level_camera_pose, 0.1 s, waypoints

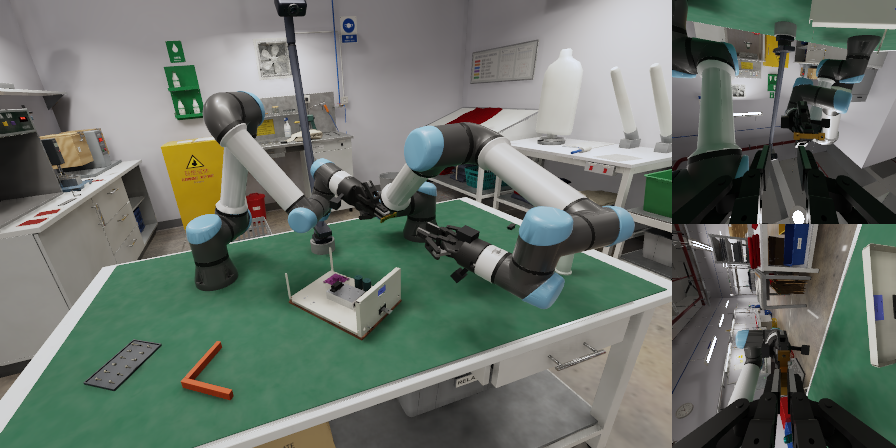R 96 313 820, 58 29 -76, -14 95 26, 7. L 211 351 748, -60 -15 78, -80 8 -60, 30. Camera 1360, -3 38 92, 100 8 0
R524578455558529424486595526007 L553588437440485578420508440030

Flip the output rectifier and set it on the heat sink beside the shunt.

R522581455556539427489591539000 L563590443440498580421518441030
